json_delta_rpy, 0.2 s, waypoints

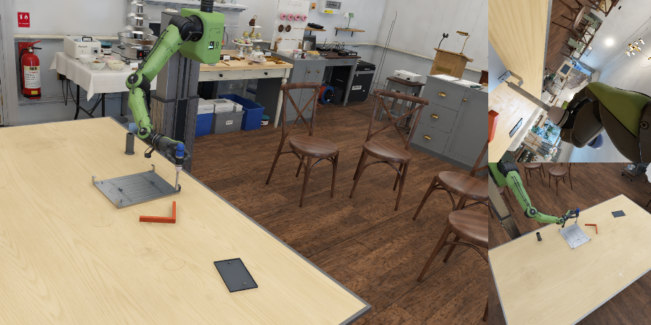R 487 -505 917, 85 -52 -8, 52 85 -1, 25, tips 16 29 123, 23 69 125, 6 69 125, -10 43 56. Base. Camera 1656 -1620 1657, -55 73 -40, 75 65 15

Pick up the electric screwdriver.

{"arm": {"position": {"x": 0.0, "y": 0.7, "z": 2.6}, "rotation": {"roll": 0.4, "pitch": -0.3, "yaw": 0.4}, "grip": 0.11, "thumb": {"thumb_x": 1.8, "thumb_y": 24.8, "thumb_z": -9.0}, "index": {"index_x": -1.8, "index_y": -12.9, "index_z": -3.8}, "middle": {"middle_x": -0.7, "middle_y": -12.6, "middle_z": -4.6}, "ring": {"ring_x": 0.0, "ring_y": -0.4, "ring_z": -0.4}}, "base": {"forward": 0.1, "left": 0.0, "turn_left": 0.0}}
